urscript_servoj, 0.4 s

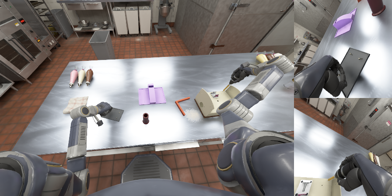R joints 43 66 15 43 9 -74 -35, 564 -646 208, 7 -1 -100, 94 -33 7, 27, tips 14 27 124, 24 68 125, 7 69 125, -10 43 56, -22 42 51. L joints 76 15 -66 94 38 -68 -57, 476 259 15, 14 13 -98, -74 67 -2, 0, tips 17 -40 106, 19 -52 108, 6 -44 65, -10 -42 57, -21 -41 53. Torso joints 582. Base. Camera 107 -7 674, 59 -4 -80, -7 -100 0
servoj([0.7584, 1.1456, 0.2703, 0.7522, 0.1585, -1.2887, -0.6042]) # right
rq_move(184) # right
set_thumb([0.014, 0.027, 0.124]) # right
set_index([0.024, 0.068, 0.125]) # right
set_middle([0.007, 0.069, 0.125]) # right
set_ring([-0.010, 0.043, 0.056]) # right
set_little([-0.022, 0.042, 0.051]) # right
servoj([1.3293, 0.2648, -1.1558, 1.6334, 0.6632, -1.1851, -0.9929]) # left
rq_move(255) # left
set_thumb([0.017, -0.040, 0.106]) # left
set_index([0.019, -0.052, 0.108]) # left
set_middle([0.006, -0.044, 0.065]) # left
set_ring([-0.010, -0.042, 0.057]) # left
set_little([-0.021, -0.041, 0.053]) # left
set_torso([0.582])
set_base([0.000, 0.000, 0.0000])

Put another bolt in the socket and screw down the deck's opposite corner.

servoj([0.7579, 1.1465, 0.2697, 0.7540, 0.1581, -1.2905, -0.6030]) # right
rq_move(224) # right
set_thumb([0.018, 0.057, 0.113]) # right
set_index([0.021, 0.054, 0.120]) # right
set_middle([0.006, 0.055, 0.119]) # right
set_ring([-0.011, 0.043, 0.056]) # right
set_little([-0.021, 0.042, 0.051]) # right
servoj([1.1983, 0.5254, -1.1360, 1.4111, 1.0971, -1.3418, -1.4653]) # left
set_thumb([0.018, -0.043, 0.104]) # left
set_index([0.019, -0.048, 0.105]) # left
set_ring([-0.011, -0.042, 0.058]) # left
set_little([-0.021, -0.040, 0.053]) # left
set_base([0.000, 0.000, 0.0003])
